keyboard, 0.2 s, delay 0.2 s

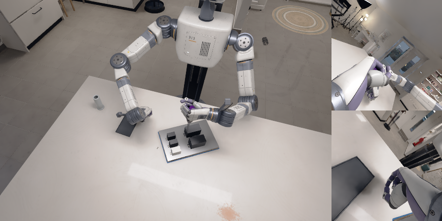R -110 988 605, 14 99 -2, 14 0 99, 0, tips 18 41 105, 19 54 107, 7 44 67, -10 41 60, -22 41 54. L 86 692 527, -68 0 73, 72 13 68, 0, tips 36 -65 102, 20 -37 69, 6 -35 70, -9 -30 67, -21 -28 67. Base. Camera 1784, 2 83 56, 100 -2 0

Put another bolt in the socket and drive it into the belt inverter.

R> d1 r22 s2 k4 e5 l4 L> a12 s1
